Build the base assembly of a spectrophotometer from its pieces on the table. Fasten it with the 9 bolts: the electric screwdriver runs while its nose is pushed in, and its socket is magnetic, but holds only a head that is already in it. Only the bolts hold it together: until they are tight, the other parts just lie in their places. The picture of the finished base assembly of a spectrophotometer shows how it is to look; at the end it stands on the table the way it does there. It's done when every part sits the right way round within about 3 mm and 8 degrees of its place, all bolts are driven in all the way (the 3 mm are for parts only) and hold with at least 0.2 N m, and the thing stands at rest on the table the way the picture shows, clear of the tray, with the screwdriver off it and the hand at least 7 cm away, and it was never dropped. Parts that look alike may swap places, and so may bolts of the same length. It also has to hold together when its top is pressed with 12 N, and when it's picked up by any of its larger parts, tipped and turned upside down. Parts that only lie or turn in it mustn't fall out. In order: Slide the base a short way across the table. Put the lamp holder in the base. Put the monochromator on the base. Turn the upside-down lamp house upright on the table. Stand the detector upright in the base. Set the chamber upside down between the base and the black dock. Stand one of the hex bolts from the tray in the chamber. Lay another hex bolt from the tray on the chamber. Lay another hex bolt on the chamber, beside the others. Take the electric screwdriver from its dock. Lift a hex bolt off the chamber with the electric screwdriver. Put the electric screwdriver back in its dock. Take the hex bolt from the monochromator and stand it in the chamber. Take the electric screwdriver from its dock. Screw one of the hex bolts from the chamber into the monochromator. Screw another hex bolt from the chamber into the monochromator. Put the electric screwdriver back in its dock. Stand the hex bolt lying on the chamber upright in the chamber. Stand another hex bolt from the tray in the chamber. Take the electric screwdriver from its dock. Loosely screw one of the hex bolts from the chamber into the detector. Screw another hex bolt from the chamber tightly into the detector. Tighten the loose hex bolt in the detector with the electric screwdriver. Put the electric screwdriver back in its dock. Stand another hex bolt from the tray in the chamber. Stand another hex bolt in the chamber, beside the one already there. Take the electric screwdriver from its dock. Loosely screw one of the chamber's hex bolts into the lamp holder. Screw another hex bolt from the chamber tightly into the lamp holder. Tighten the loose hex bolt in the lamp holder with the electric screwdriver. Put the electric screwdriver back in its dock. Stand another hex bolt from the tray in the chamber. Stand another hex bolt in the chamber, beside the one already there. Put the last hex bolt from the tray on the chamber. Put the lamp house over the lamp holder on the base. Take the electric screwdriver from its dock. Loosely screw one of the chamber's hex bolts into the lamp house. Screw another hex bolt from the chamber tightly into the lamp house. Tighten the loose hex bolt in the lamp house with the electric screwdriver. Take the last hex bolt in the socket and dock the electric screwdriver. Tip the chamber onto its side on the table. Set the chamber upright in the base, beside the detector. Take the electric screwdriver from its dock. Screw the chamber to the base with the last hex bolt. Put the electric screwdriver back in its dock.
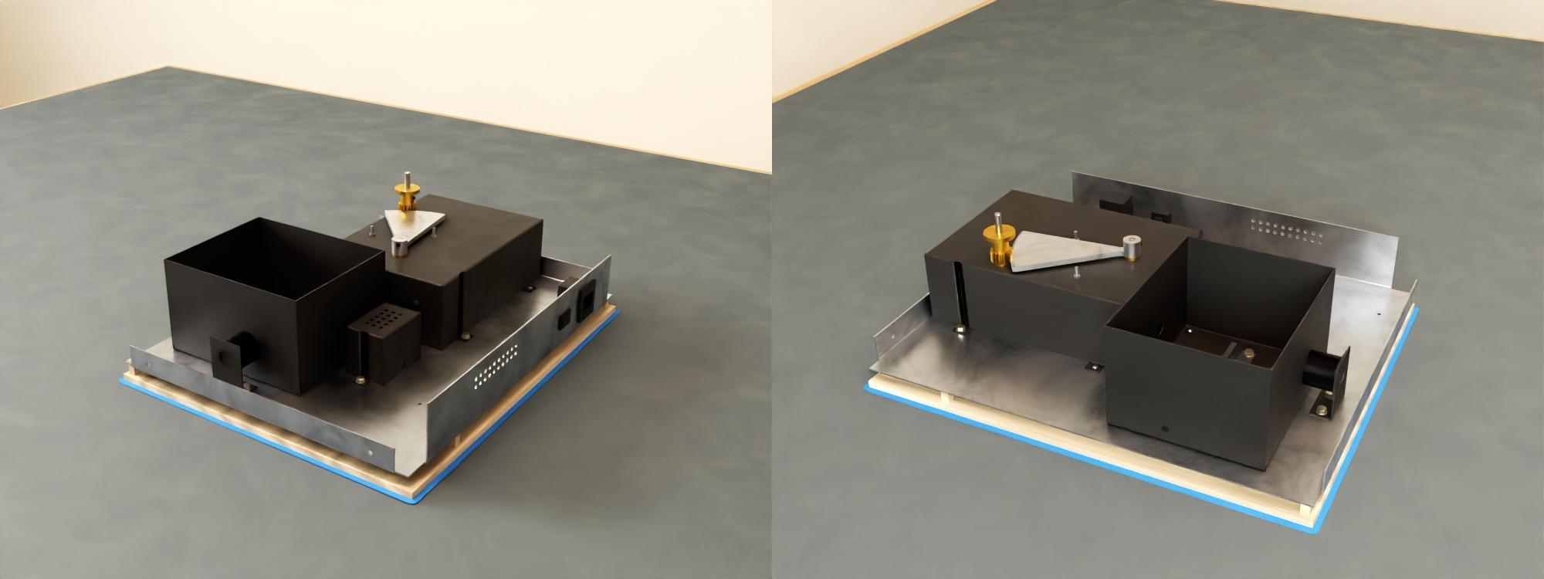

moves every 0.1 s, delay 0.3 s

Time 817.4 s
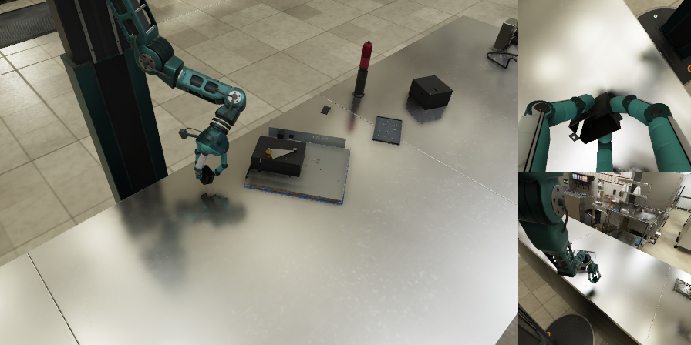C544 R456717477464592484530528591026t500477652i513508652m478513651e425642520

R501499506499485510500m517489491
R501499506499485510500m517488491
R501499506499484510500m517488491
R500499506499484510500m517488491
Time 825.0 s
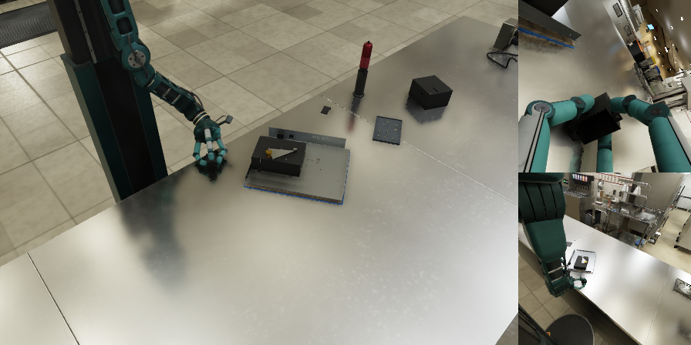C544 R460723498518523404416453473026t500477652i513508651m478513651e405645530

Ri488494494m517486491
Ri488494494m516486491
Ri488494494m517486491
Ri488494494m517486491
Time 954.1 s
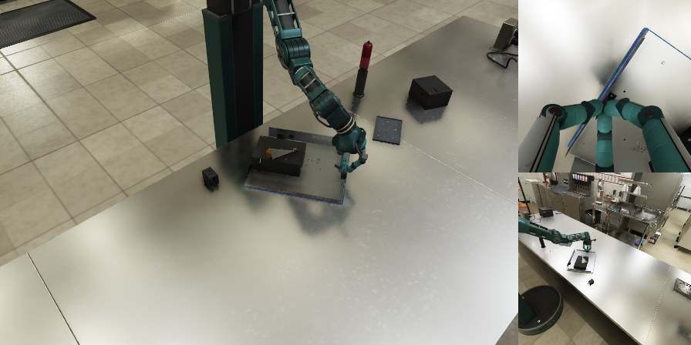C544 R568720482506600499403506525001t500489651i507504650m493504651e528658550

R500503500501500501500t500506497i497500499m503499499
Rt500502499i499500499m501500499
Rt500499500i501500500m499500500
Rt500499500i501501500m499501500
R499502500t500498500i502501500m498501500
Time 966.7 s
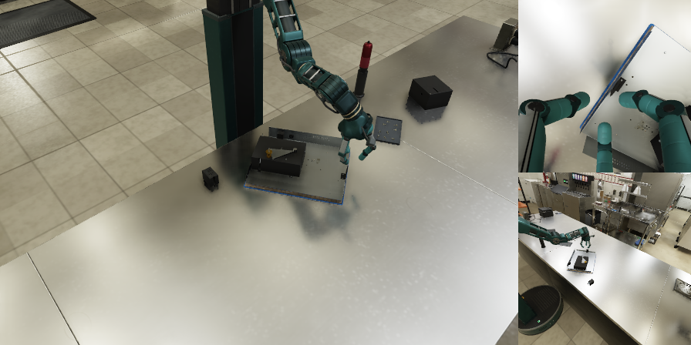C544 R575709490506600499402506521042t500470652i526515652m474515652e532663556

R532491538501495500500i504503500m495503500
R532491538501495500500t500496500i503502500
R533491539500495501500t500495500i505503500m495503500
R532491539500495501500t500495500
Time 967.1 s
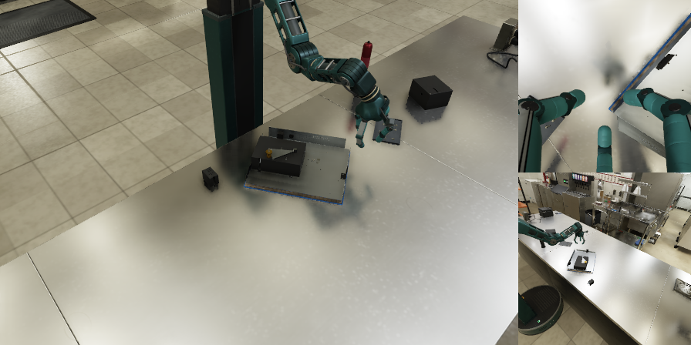C544 R589705506504600499401505514056t500463652i531518653m469518652e539669564

R532491538500495500500t500495500i505503500m495503500
R533490537501495500500t500496500
R533490537501495501500t500495500i505503500m495503500
R533490537500495501500t500496500
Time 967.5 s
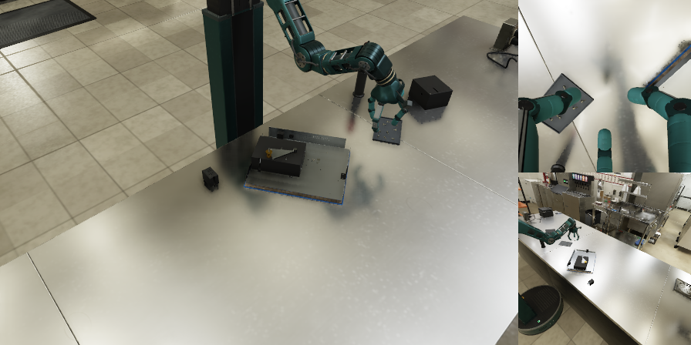C544 R604701523504600499400504507067t500458652i536521653m464521652e546670571

R533491538500495500500t500495500i505503500m495503500
R533491538500495500500t500491500i508505500m492505500
R533491537500495500500t500486500i512507500m488507500
R533490537500495500500t500483500i515509500m485508500
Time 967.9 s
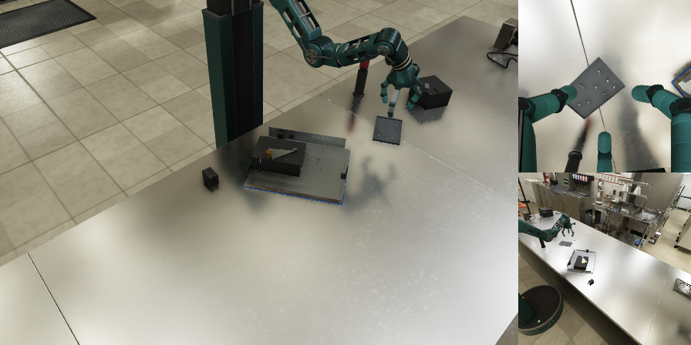C544 R619697539503600500400503499078t500452652i541524653m459524652e555669578

R532491537500495500500t500483500i516509500m484509500
R532491538500495500500t500483500i516509500m484509500
R532491538500495501500t500483500i516509500m484509500
R532490538500495500500i512507499m488507499
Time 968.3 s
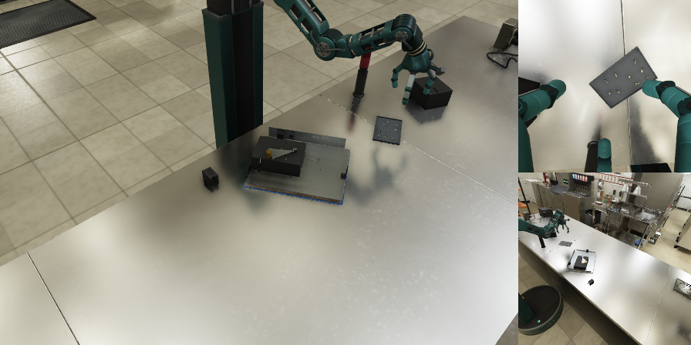C544 R633693554502600500400502492114t500434652i556533653m444532653e564665584

R532491538500495500500t500493500
R532492537500495500500t500497500m498501500
R533491537500495500500
R532490537500495500500
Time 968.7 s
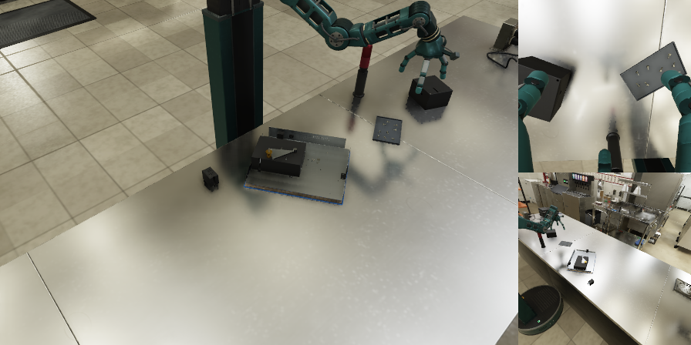C544 R648689570501600500401501485148t500417652i572542652m428542652e573658591

R531490536500495500500
R530492534500495500500
R525493529500496499500
R519494522500497499500
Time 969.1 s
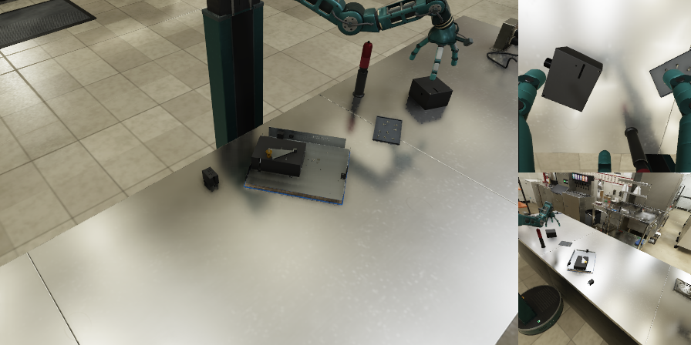C544 R662685586500600500403500477148t500415652i573542652m427542652e583646598

R511496513
R505498505
hold
hold
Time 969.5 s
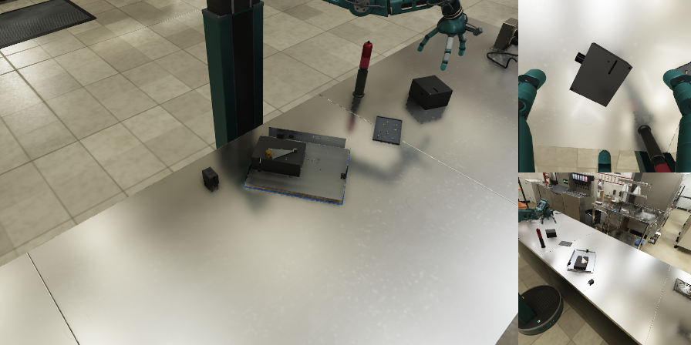C544 R671683596500600499404499473148t500415652i573542652m427542652e589633603

hold
hold
R500502500
R500508500e500508500
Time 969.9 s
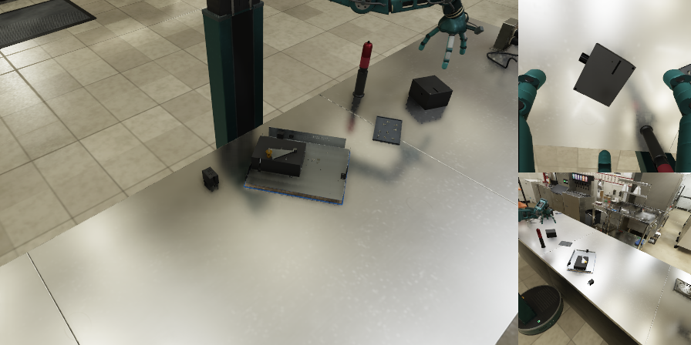C544 R671683596500600500404500473148t500415652i573542652m427542652e589633603

R499516500e500517500
R499523500e500524500
R500526499e501527499
R500529500e501530499
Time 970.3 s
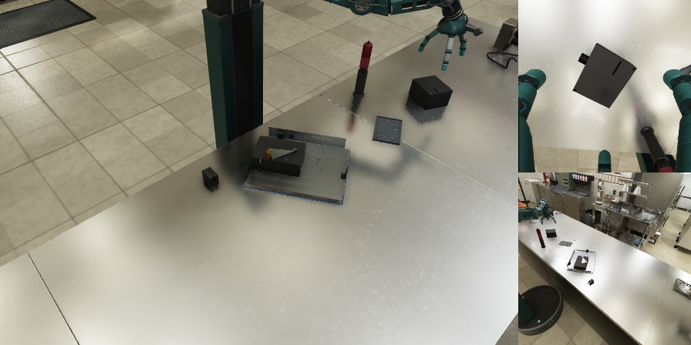C544 R671687596500600500404500473148t500415652i573542652m427542652e589637603

R500528500e501530500
R500525500e502527500
R501518500e502521499
R501510500e503513499
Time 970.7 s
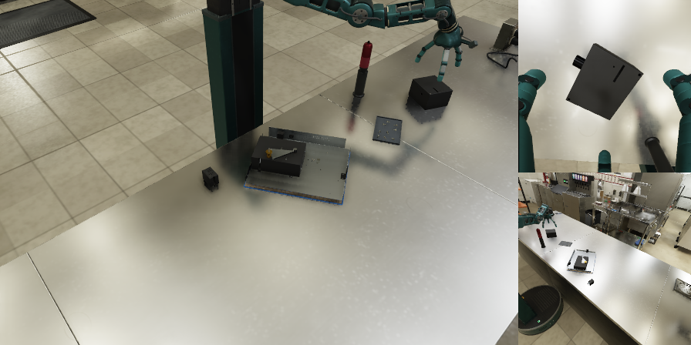C544 R671699596501600500404500473148t500415652i573542652m427542652e589648603

hold
hold
hold
hold
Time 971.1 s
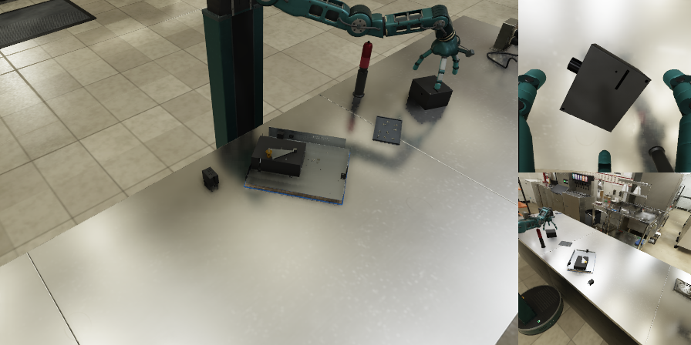C544 R671704596500600500404500473148t500415652i573542652m427542652e589654603

hold
hold
hold
hold
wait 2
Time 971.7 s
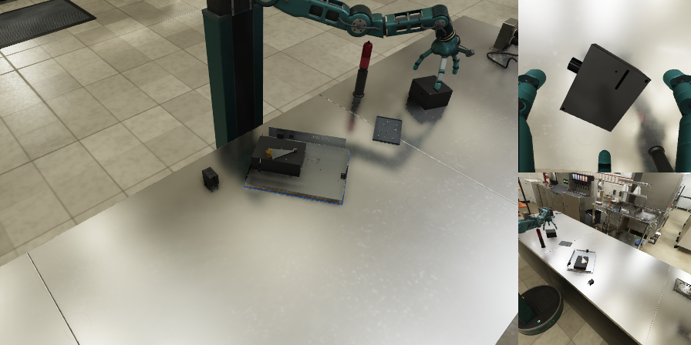C544 R671704596500600500404500473148t500415652i573542652m427542652e589654603

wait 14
R499502500
R498510501
R497518501
R498522501
R499522501
R499517500
R500511500
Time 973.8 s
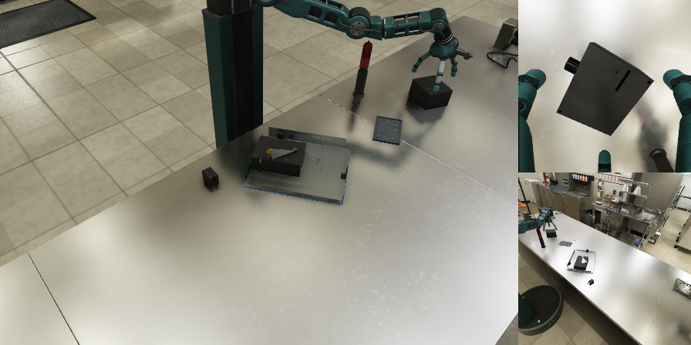C544 R670709596500600500404500473148t500415652i573542652m427542652e588658603

R500506500
hold
hold
hold
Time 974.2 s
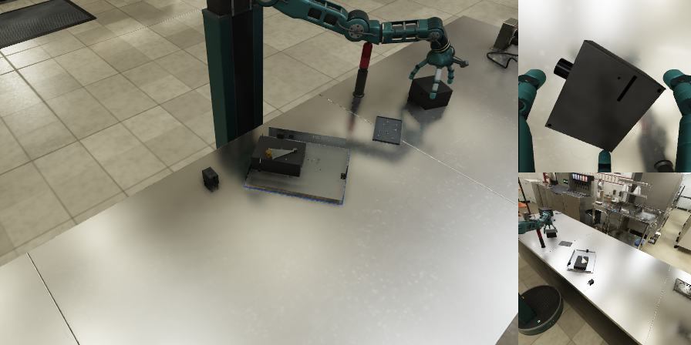C544 R670716596500600500404500473148t500415652i573542652m427542652e588658603

Rt500502500i498499500m501499500
Rt500506500i495497500m504497500
hold
Rt500505500i495497500m504498500
Rt500503500i495497500m504498500
Rt500503500i500500501m504498500
Rt500502500i501500501m504498500
Rt500503500m499501500
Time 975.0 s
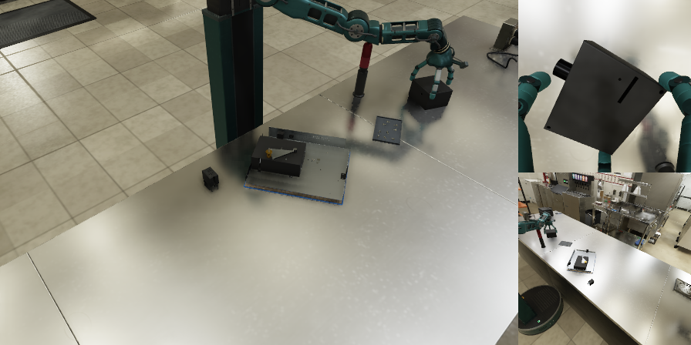C544 R670716596500600500404500473140t500422653i568539652m432539653e588659603

Rt500503500
Rt500503500i500500499
Rt500502500i500500499
Rt500502500i501500500
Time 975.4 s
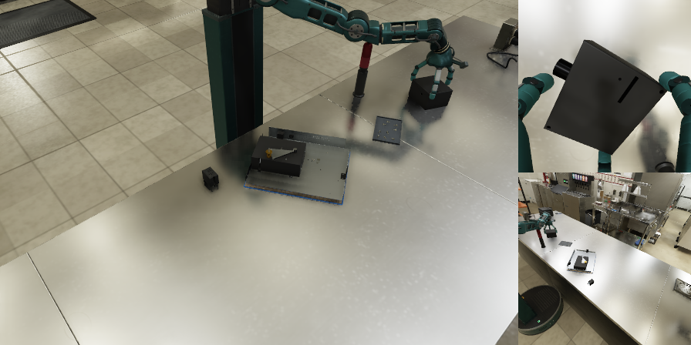C544 R670716596500600500404500473137t500427653i569540653m432539652e588659604

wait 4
Rt500498500i497498501m503498501
Rt500507501i486492503m514492503
Rt500519502i471483504m529483503
Rt500531500i457475501m543475499
hold
Rt500522499i458476500m542476499
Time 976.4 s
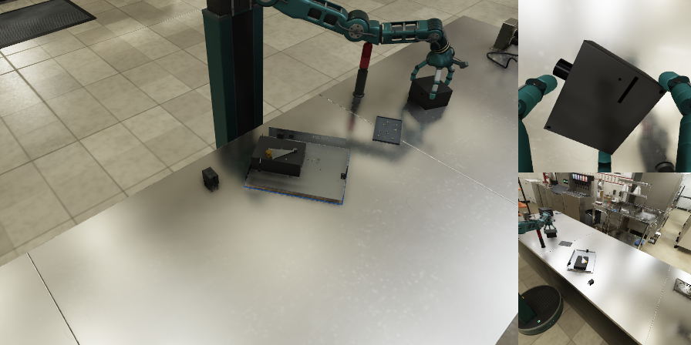C544 R670716596500600500404500473130t500432653i567539653m435538653e588659603

Ri458476500m542476499
Ri457476500
R500500500500500500500i457476500
Ri457476500m543476499
Ri457476500m543476499
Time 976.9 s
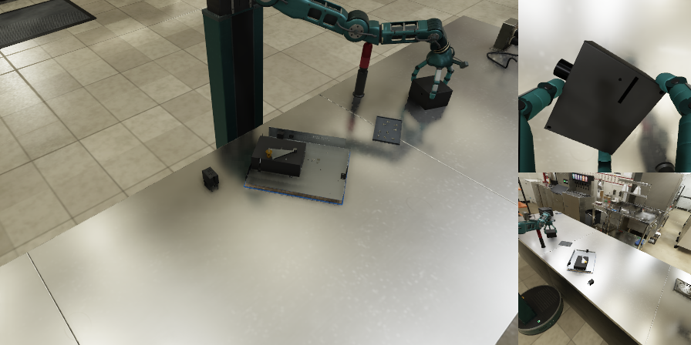C544 R670716596501600500404500473124t500439654i566538653m436537653e588659603

Ri457476500m543476499
Ri457477500m543476499
Ri457477500m543477499
Ri457477500m543477499
Ri457477500m543477499
Ri457477500m543477499
Ri457477500m543477499
Ri456477500m543477499
Ri456478500m544477499
Ri456478500m544477499
Ri456478500m544477499
Ri456478500m544478499
Ri456478500m544478499
Ri456478500m544478499
Ri456478500m544478499
Ri456478500m544478499
Ri456479500m544478499
Ri456479500m544478499
Ri456479500m544478499
Ri455479500m544479499
Ri455479500m545479499
Ri455479500m545479499
R500497500i455479500m545479499
R500494500i455480500m545479499
R500488500i455480500m545479499
R499483500i455480500m545479499
R499477500i455480500m545479499
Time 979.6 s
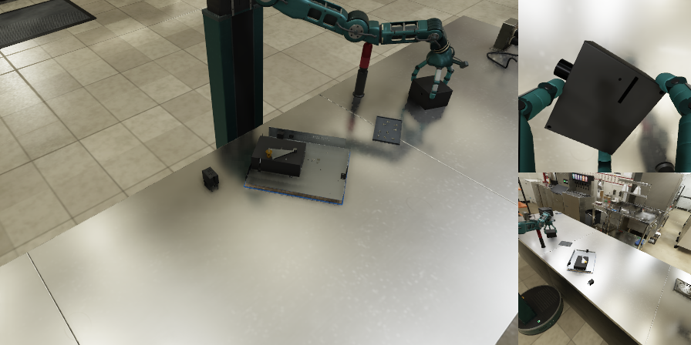C544 R670715596500600500404500473124t500439654i566538653m436537653e588659603

R500473499i455480500m545479499
R501474499i455480500m545480499
R500479500i455480500m545480499
R500487501i454480500m545480499
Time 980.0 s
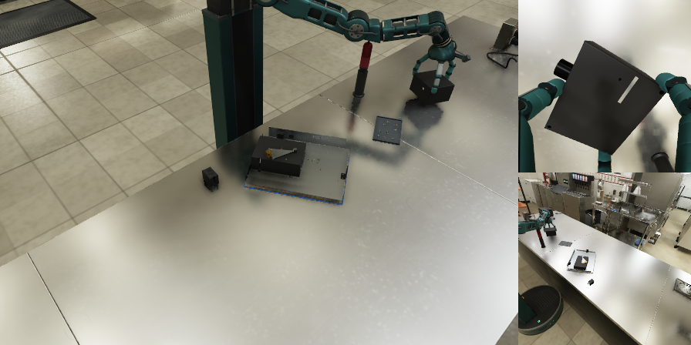C544 R670706596501600500404500473124t500439654i566538653m436537653e588657603

R499494501t500520499i454480500m546480499
Ri454480500m546480498
Ri454480500m546480498
Ri454480500m546480498
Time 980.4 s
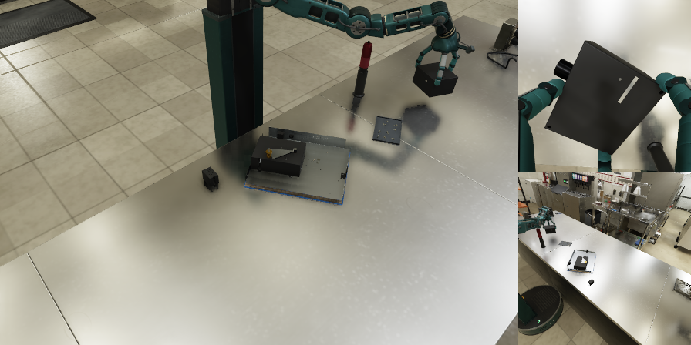C544 R670701596500600500404500473124t500439654i566538654m436537653e589656603

R500498500i454481500m546480498
R500495500i454481500m546480498
R500489500i454481500m546480498e500491500
R500484500i454481500m546480498e500484500
R500479500i454481500m546480498e500478500
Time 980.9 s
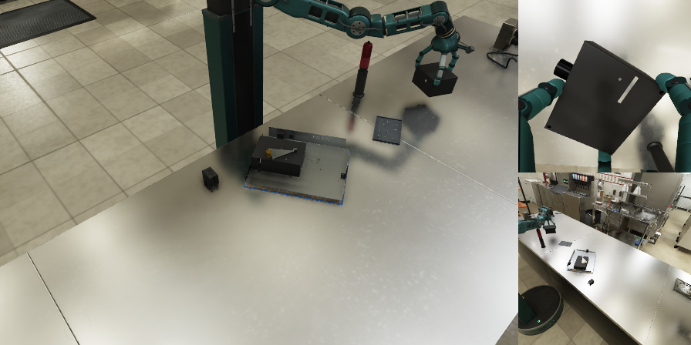C544 R670701596500600500404500473124t500439654i566538654m436537653e589655603

R499475500i454481500m546480498e500476500
R499470500i454481500m547480498e500472500
R500467499i453481500m547480498e500468500
R500465500i453481500m547480498e499464500
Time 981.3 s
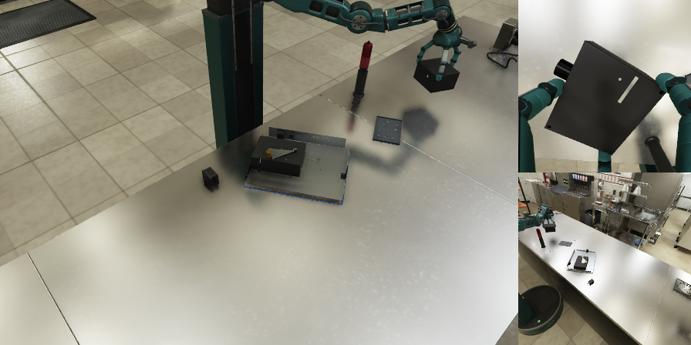C544 R670694596500600500404500473124t500439654i566538653m436537653e589647603

R499463500t500519499i453481500m547480498e498461500
R498463500i453481500m547480498e497460500
R499463500i453481500m547480498e496458500
R499464500i453481500m547480498e495458501
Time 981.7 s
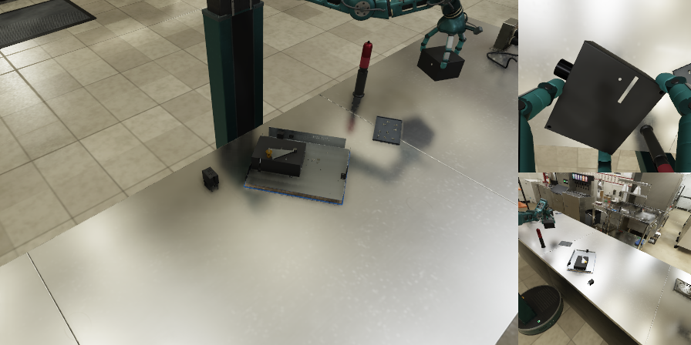C544 R670679596500600500404500473124t500439654i566538654m436537653e590634603

R498466500i453481500m547480498e494459501
R498469500i453481500m547480498e493461501
R498473500i453481500m547480498e492463501
R498477501i453481500m548480498e492467501
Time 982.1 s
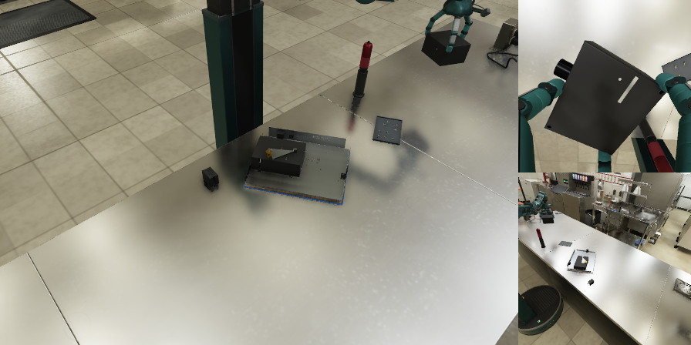C544 R671664596499600500404499472124t500439654i566538654m436537653e591620603

R498482501i453481499m548480498e491472501
R498487500i453481499m548480498e492478501
R498493500i453481499m548480498e492485501
Ri452481499m547480498e493490501
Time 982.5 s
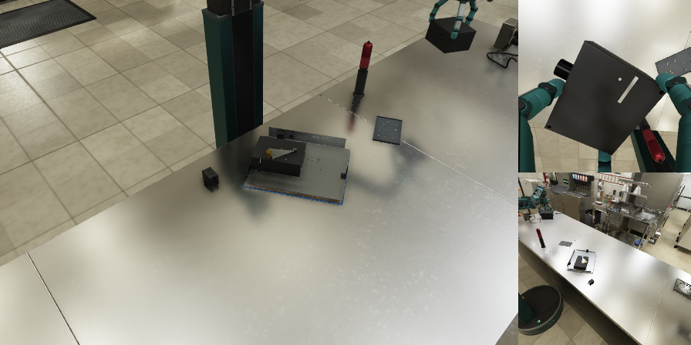C544 R671653596499600500404499472124t500439654i566538654m436537653e591610603

Ri452481499m548480498e495494501
Rt500518499i452481499m548480498
Ri452481499m548480498
Ri452481499m547481498
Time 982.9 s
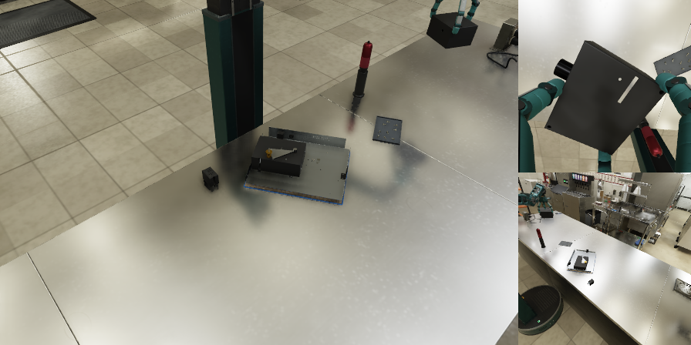C544 R670651596500600500404500473124t500439654i566538653m436537653e589606603

Ri452481499m547481498
Ri452481499m548481498
Ri452482499m548480498
R499498500i452482499m548481498
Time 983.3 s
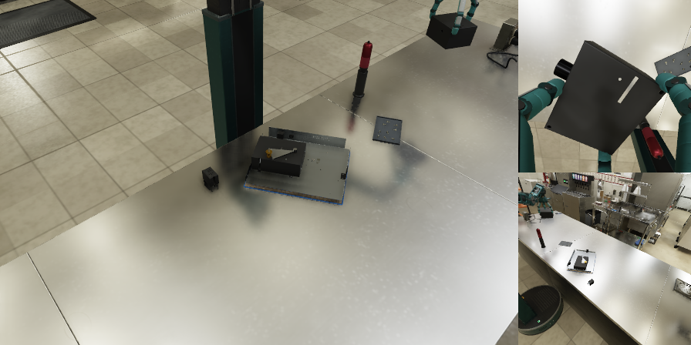C544 R670651596500600500404500473124t500439654i566538654m436537653e589606603

Ri452482499m548481498
Ri452482499m548481498
Ri452482499m548481498
Ri452482499m548481498
Ri451482499m548481498
Ri451482499m548481498
Rt500517499i451482499m548481498
Ri451482499m548481498
Ri451482499m548481498
Ri451482499m548481498
Ri451482499m548481498
Ri451482499m548481498
Ri451482499m548481498
Ri451482499m548481498
Ri451482499m548481498
Ri451482499m548481498
Ri451482499m548481498
Ri451483499m548482498
Ri451483499m548482498
Rt500516499i451483499m549482498
Ri451482499m549481498
Ri451483499m549482498
Ri451483499m548482498
Ri451483499m548482498
Ri451483499m548482498
Ri451483499m549482498
Ri451483499m549482498
Ri451483499m549482498
Ri451483499m548482498
R499499499500499500500i451483499m549482498
R497501498498496500500i451483499m549482498
R495504496496493501500i451483499m549482498
R493507495494489502500i451483499m549482498
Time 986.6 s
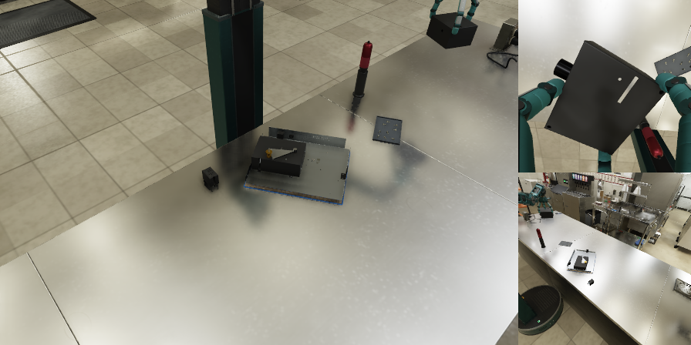C544 R670651596500600500404500472124t500439654i566538654m436537653e589606603

R491509493492486503500i451484499m549482498
R490511492491485503500t500515500i451484499m549482498
R489511493491484503500i450484499m549482498
R489511493491483503500i450484499m549482498
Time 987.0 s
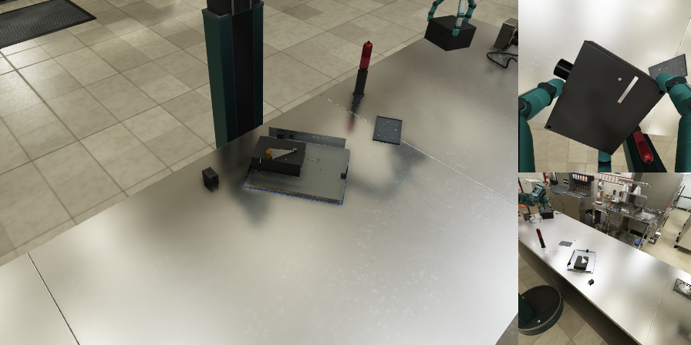C544 R668654594498600493408496460124t500439654i566538654m436537653e588608603

R490511492491483503500i451484499m549483498
R490511491491484503500i451484499m548483498
R490511491491484503500i451484499m549483498
R489511491491484503500i450484499m549483498
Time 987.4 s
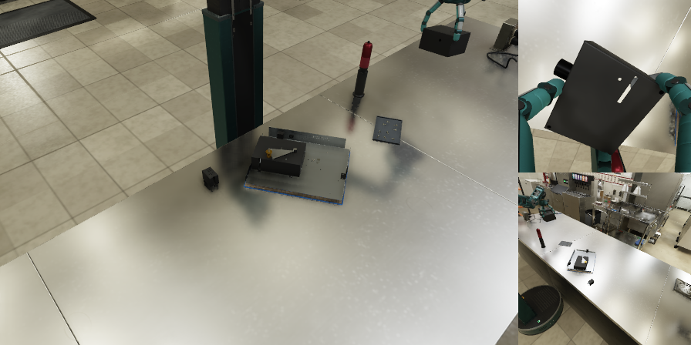C544 R663659591497598478421485441124t500438654i565538654m436537653e587613604

R489511491492484503500i450484499m549483498
R489512491492483503500i451484499m549483498
R489511491491483504500i451484499m548483498
R488512491491484504500i451484499m549483498
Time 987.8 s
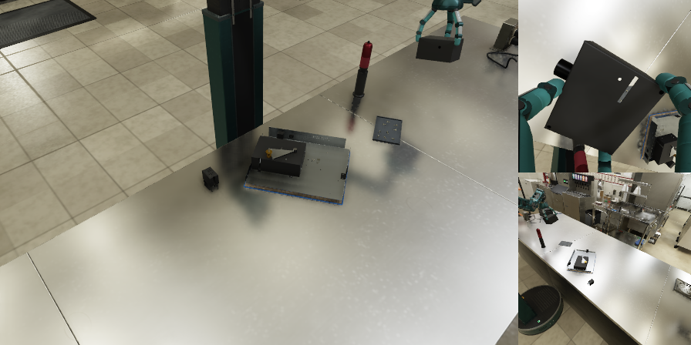C544 R659665586500594465439472426124t500438654i565538654m436537653e584619605

R489511491492484504500i450484499m549483498
R488511490492483504500i450484499m549483498
R488511490493483503500i451484499m549483498
R487512490493483503500i451485499m549483498
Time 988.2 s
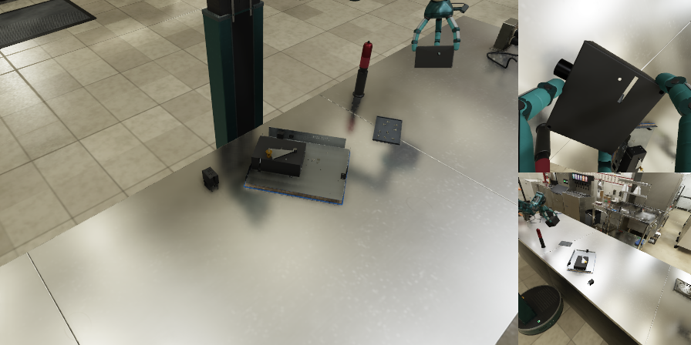C544 R654670582505589454461460417124t500438654i565538654m436537653e580626605

R488512490492483504500i451485499m549483498
R488512491492483504500i450485499m549483498
R487511491493483503500t500514500i451485499m549483498
R487511491494483503500i451485499m549483498
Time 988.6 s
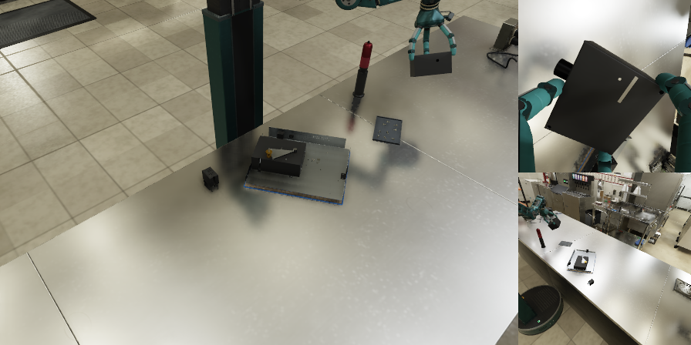C544 R650675578513584447485449415124t500438654i565538654m436537653e575633605

R487511490493483504500i451485499m549483498
R487511490493483504500i451485499m548484498
R486511490494483504500i451485499m549483498
R486510490494483504500i451485499m549483498
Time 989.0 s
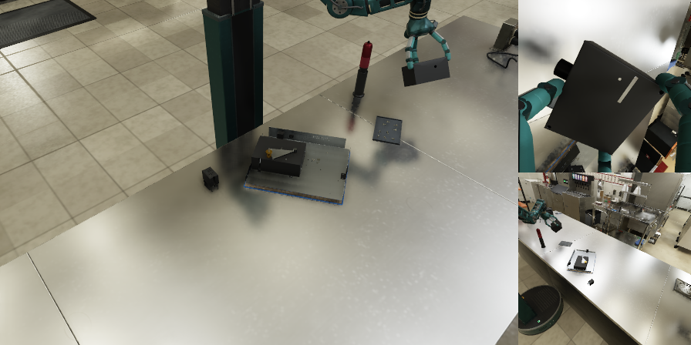C544 R645680574524579444510440420124t500438654i565538654m436537653e569640605

R486510490493483504500i451485499m549483498
R486510490494483504500i451485499m548484498
R486510490494482504500i451485499m549484498
R486510491494482504500i451486499m549484498
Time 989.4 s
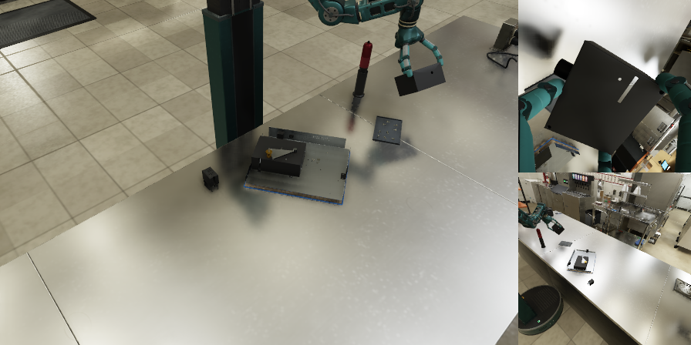C544 R639685569534575444533435432124t500438654i565538654m436537653e562646605

R485510491494483505500i451486499m549483498
R485509491495483505500i451486499m549484498
R484509491495482505500i451486499m549484498
R484508491495482505500i451486499m549484498
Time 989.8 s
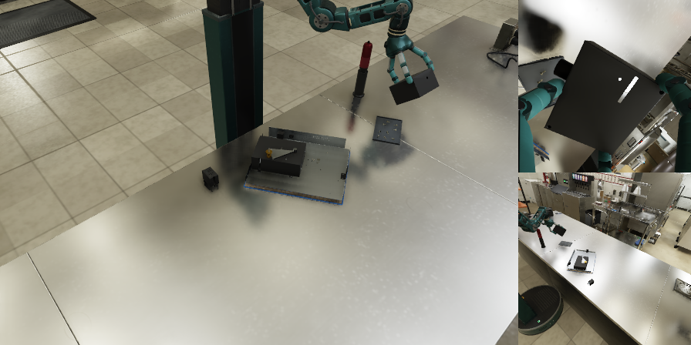C544 R633690565544573448554432450124t500438654i565538654m436537653e555652604

R483508493495483505500i451486499m549484498
R483507494496483506500i451486499m549484498
R482507494496483506500i451486499m549484498
R482506494496483506500i451486499m549484497
